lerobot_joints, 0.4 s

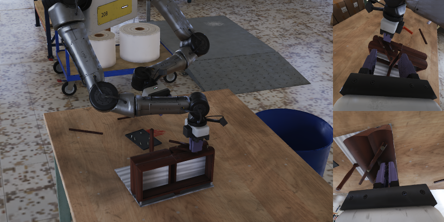R joints 34 12 -48 72 32 -90 160, 527 -93 182, 0 0 -100, 86 -51 0, 6. L joints 39 17 -103 111 -35 -84 -87, 368 -46 275, 90 -26 -36, -27 -96 0, 54. Torso joints 583. Base. Camera 1321 -1506 1174, -49 74 -46, 83 56 2
{"right_j1.pos": 34.0, "right_j2.pos": 11.5, "right_j3.pos": -48.0, "right_j4.pos": 72.3, "right_j5.pos": 31.8, "right_j6.pos": -89.6, "right_j7.pos": 159.9, "right_grip.pos": 6, "left_j1.pos": 38.6, "left_j2.pos": 17.3, "left_j3.pos": -103.2, "left_j4.pos": 110.8, "left_j5.pos": -35.2, "left_j6.pos": -84.4, "left_j7.pos": -86.9, "left_grip.pos": 58, "t1.pos": 583.1, "forward.pos": 0.0, "left.pos": 0.0, "turn_left.pos": 0.0}

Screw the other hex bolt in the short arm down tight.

{"right_j1.pos": 38.9, "right_j2.pos": 15.0, "right_j3.pos": -58.1, "right_j4.pos": 72.3, "right_j5.pos": 39.9, "right_j6.pos": -85.8, "right_j7.pos": 116.1, "right_grip.pos": 22, "left_j1.pos": 38.7, "left_j2.pos": 17.3, "left_j3.pos": -103.1, "left_j4.pos": 110.9, "left_j5.pos": -35.2, "left_j6.pos": -84.5, "left_j7.pos": -87.0, "left_grip.pos": 58, "t1.pos": 582.3, "forward.pos": 0.0, "left.pos": 0.0, "turn_left.pos": 0.0}
